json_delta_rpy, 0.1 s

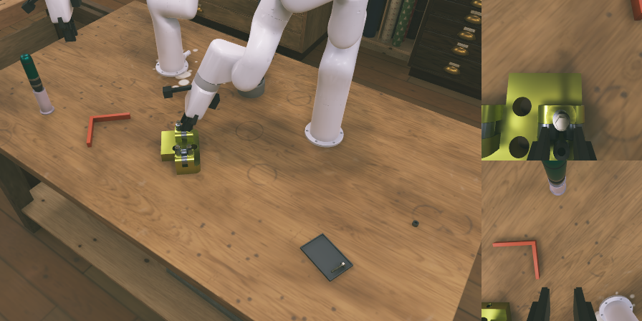R 399 -400 289, -1 0 -100, -75 -66 1, 23. L 344 -3 91, 28 -32 -90, -75 -66 0, 23. Camera 1063 694 947, -57 -39 -72, -57 82 1

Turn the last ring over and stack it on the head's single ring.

{"left": {"position": {"x": -0.1, "y": -0.2, "z": 6.0}, "grip": 0.34}}
